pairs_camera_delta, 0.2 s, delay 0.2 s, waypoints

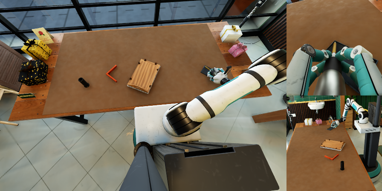R 609 -208 926, -11 -64 76, 46 65 60, 20, tips 0 -22 143, 17 -7 141, 10 12 140, -10 13 142, -19 -7 143. Base. Camera 837, 0 -38 -92

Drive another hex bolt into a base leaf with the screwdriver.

position x=+0 y=-3 z=+3 rotation rx=-0.2 ry=+0.0 rz=+0.0 grip=-15 thumb thumb_x=-1 thumb_y=+20 thumb_z=-12 index index_x=-23 index_y=+5 index_z=-15 middle middle_x=-12 middle_y=-16 middle_z=-14 ring ring_x=+11 ring_y=-17 ring_z=-13 little little_x=+25 little_y=+4 little_z=-17 | base forward=+0 left=+0 turn_left=+0.0
